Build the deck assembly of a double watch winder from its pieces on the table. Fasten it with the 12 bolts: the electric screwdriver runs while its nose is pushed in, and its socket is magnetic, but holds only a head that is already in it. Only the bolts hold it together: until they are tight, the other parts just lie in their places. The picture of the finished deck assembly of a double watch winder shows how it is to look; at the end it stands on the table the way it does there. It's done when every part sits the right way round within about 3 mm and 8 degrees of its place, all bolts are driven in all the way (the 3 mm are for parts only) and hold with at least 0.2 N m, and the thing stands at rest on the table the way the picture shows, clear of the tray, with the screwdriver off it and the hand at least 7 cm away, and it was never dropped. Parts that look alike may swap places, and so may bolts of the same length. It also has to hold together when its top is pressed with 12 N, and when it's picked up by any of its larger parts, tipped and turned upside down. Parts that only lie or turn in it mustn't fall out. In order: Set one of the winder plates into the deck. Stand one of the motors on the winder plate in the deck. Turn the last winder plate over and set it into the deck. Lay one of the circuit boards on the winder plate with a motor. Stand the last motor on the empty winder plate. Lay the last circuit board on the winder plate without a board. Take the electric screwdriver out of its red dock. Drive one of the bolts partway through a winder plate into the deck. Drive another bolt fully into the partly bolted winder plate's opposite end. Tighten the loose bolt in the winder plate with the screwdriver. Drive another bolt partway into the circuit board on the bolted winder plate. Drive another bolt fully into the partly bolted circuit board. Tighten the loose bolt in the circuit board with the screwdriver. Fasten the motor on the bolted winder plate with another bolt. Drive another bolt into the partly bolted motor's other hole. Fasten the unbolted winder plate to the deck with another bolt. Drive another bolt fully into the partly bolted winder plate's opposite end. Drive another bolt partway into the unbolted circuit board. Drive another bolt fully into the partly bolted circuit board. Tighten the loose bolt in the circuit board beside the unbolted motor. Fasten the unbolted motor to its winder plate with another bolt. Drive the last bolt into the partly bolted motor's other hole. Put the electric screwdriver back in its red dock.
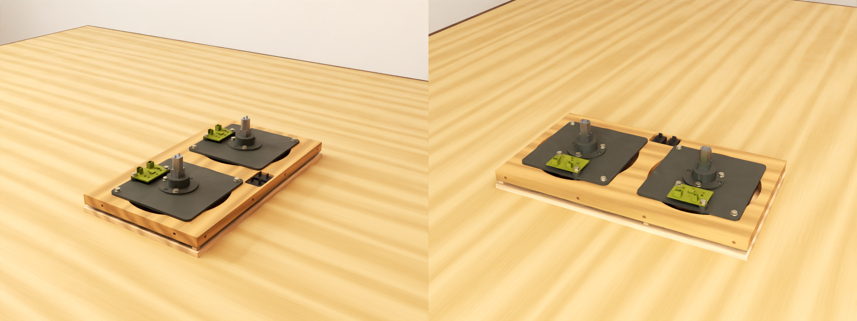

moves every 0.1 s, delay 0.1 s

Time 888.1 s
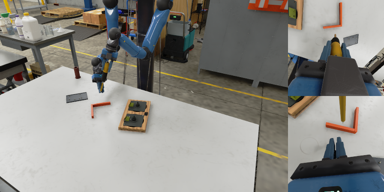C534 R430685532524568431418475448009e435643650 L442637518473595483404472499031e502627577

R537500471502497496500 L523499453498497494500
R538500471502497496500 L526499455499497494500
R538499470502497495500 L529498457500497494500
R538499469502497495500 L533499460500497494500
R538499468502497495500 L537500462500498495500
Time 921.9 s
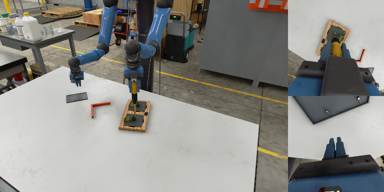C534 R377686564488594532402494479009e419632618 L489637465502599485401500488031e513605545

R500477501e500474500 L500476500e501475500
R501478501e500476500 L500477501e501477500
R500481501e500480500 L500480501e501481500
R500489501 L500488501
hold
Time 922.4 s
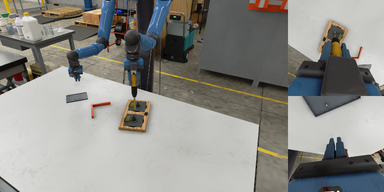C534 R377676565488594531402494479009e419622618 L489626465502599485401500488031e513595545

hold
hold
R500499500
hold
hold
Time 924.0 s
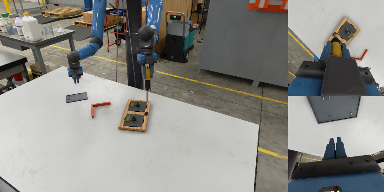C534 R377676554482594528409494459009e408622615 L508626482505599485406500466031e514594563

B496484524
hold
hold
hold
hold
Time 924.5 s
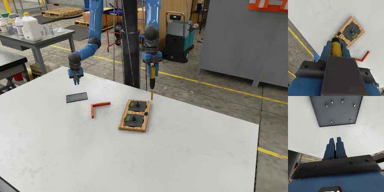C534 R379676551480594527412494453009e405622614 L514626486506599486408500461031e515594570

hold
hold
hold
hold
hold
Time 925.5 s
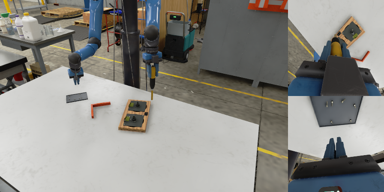C534 R379676551480594527412494453009e405622614 L514626486506599486408500461031e515594570

R500509500502501500500
R500520500504501500500
R501527500505501499500
R501530501505502499500
R501525501504501499500
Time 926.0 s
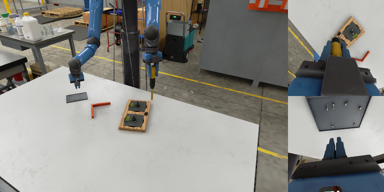C534 R379686551481592534411498455009e404620610 L514626486506599486408500461031e515594570

R501517500
R500508500500500500500
R500502501
hold
hold
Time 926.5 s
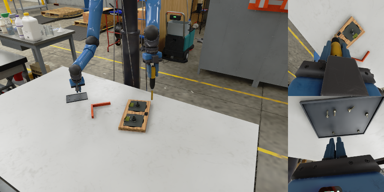C534 R379692551482591537411500455009e403618606 L514626486506599486408500461031e515594570

hold
hold
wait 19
R501502501
R501505501
R501506501
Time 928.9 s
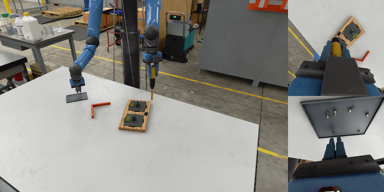C534 R379693551482591536411500455009e403618606 L514626486506599486408500461031e515594570

R501506502
R500505501
R500504501
R500503501
R500503500
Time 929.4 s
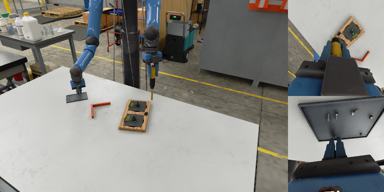C534 R379696552482591536411500455009e403617605 L514626486506599486408500461031e515594570

R500502500
R500501500
R500500500500500500491
hold
hold
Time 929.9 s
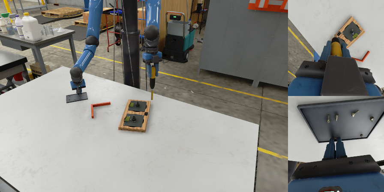C534 R379697551482591536411500455009e403617604 L514626486506599486408500461031e515594570

hold
R500500501
hold
hold
hold
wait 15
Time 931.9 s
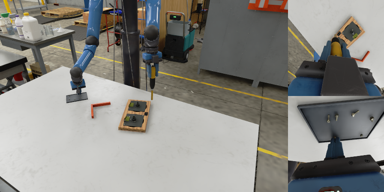C534 R380697551482591536411500455001e403617604 L514626486506599486408500461031e515594570

hold
hold
hold
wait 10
R501494500499499499500 L492500506500501501500
R503484500499498497500 L480501515500504503500
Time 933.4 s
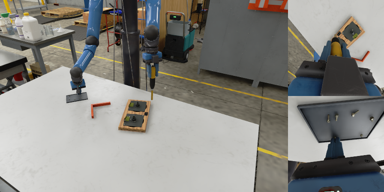C534 R380697551482591536411500455002e403617604 L514626486506599486408500461031e515594570

R509482500498493491500 L469503524499506504500
R518488500496487483500 L462504529499507505500
R523492500495484478500 L459506531499507506500
R524494499493482477500 L458506531500507506500
R525496498491482478500 L458507531500508506500
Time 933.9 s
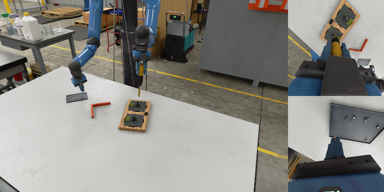C534 R388690551501596527425519437002e403621611 L495629500495599484404491472031e509605579

R525498498490483479500 L458506531499508506500
R525499498488483480500 L458506531499508506500
R525500498487483480500 L458505531500507506500
R525502498485483481500 L458505531500507506500
R525503497483484482500 L457506530499508506500
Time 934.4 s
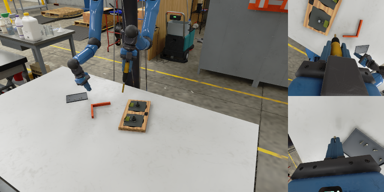C534 R402689549532594512460524411002e403624619 L472633517482597485403480486031e504614592

R524504497483485484500 L457506530499508506500
R521504498483487486500 L459504532500508506500
R517504499486490488500 L459504531500507506500
R513503499490492492500 L458505530499507506500
R508502500494495496500 L462508527499507506500
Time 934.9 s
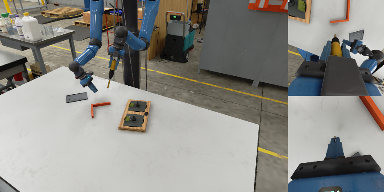C534 R414692548555584496488503401002e404626625 L448637534470594487405469501031e499619603

L467512522500506505500
R500500500499500499500 L477515515500504503500
L486515507
L493513503
L496510501
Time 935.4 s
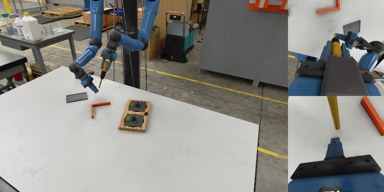C534 R415692548558582494491499400002e404627626 L434644542463592488407464508031e497622610

L498507501
L499505501
L499504500
L499503500500500501500
L499502501
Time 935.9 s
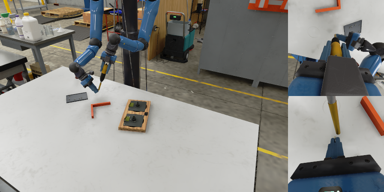C534 R415692548557582494491499400002e404627626 L433648542463592488407464508031e497622611

L499502501
L499501500
L500500500
hold
hold
hold
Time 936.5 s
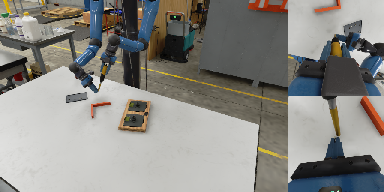C534 R415692548557582494491500400002e404627626 L432650542463592489407464508031e497623611

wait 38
L500499504
L500500509
L499501509
L499502505
R500499500 L499501502
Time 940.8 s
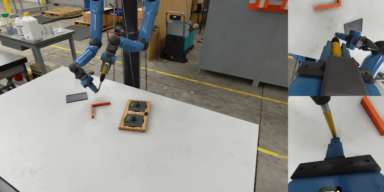C534 R415692548557582494491500400002e404627626 L432651545463592488407464508031e498623614

R500499500 L499501500
L500500500
L500500502
L501501503
L502501501
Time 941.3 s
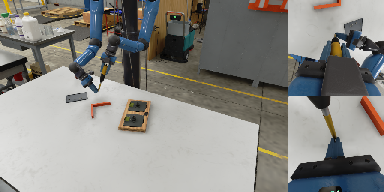C534 R415692548557582495491500400002e404627626 L432651546463592488407463508031e498624614

L502501499
L500500498
L498499498
L497499499
L497499501
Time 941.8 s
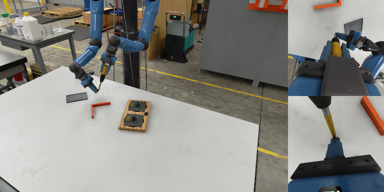C534 R415692548557582494491500400002e404627626 L432651545463592489407464508031e497623613

L498499503
L500500503
L501500501
R501499500499504500500 L501501500
R501499500496510500500
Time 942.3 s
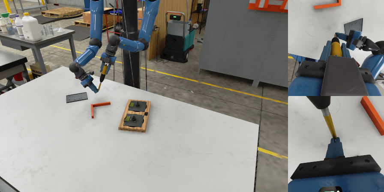C534 R415692548557582494490499400002e404627626 L432651545463592488407464508031e498624614

R500499501494514500500
R499499502494516500500 L499499501
R500499501494516500500
R501499501493516500500 L500499501
R501500501493516501500
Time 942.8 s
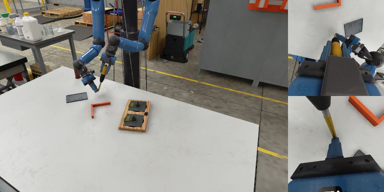C534 R415692548550580467461488409000e408630643 L432652545463592488407464508031e498624614

R501500501494516501500
R501499501494516500500
R501499500493516500500 L500499501
R501499500493516501500
R500499501494516501500
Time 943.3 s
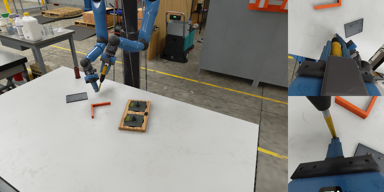C534 R415692549537576446437478425000e412631654 L432652545463592488407464508031e498623614

R501500502494515500500
R500500501494515500500
R500500501494516501500
R501500501494516501500 L500499501
R501499501494512500500
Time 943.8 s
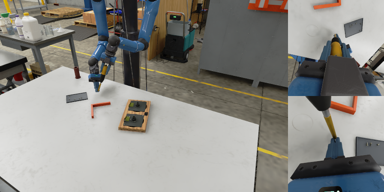C534 R415692549515568429417469453002e413629668 L432652545463592488407464508031e498623614

L500499501
hold
hold
hold
hold
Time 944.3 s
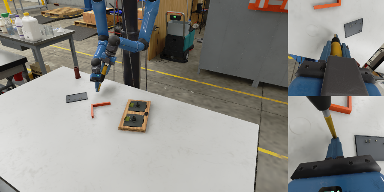C534 R415692549512566426415468458000e412629669 L432652545463592488407464508031e498624614

hold
R501499501
hold
hold
R500499500
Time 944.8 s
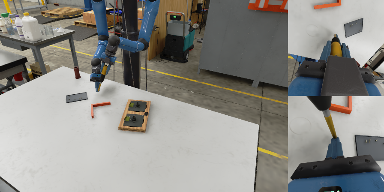C534 R415692549512567426415468458000e412629669 L432652546463592488407464508031e498623614

hold
hold
hold
hold
hold
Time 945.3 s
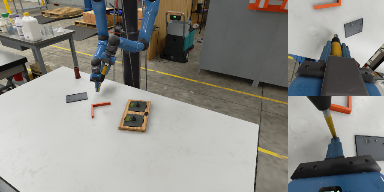C534 R415692549512566426415468457001e412629669 L432652546463592488407464508031e498624614

hold
hold
hold
hold
hold
hold
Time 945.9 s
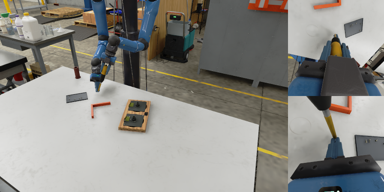C534 R415692549512566426415468457001e412629669 L432652546463592488407464508031e498624614

hold
hold
hold
hold
hold
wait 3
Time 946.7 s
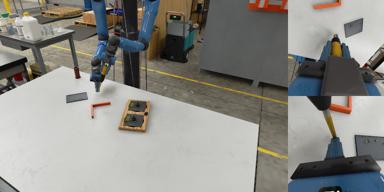C534 R415692549512566426415468457001e412629669 L432652546463592488407464508031e498624614

hold
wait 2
R501499500500500500514
R501500500500500500508
hold
hold
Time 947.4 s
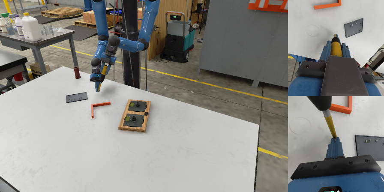C534 R415692549512567426415468457001e412629669 L432652546463592488407464508031e498624614

hold
R499501501
R499502501
R499504500 L500499500
R498505500
